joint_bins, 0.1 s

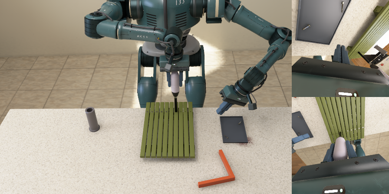R joints 103 7 -97 92 103 -84 81, 410 45 191, 0 0 -100, 3 -100 0, 34. L joints 41 60 -50 102 96 -73 47, 432 228 62, 1 -55 -84, 29 -80 52, 2. Torso joints 342. Base. Camera 1444 103 988, -76 -13 -64, -10 99 -9

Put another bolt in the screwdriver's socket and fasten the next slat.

128 128 128 128 128 128 128 1 121 129 132 125 142 135 137 1 128 128 128 128
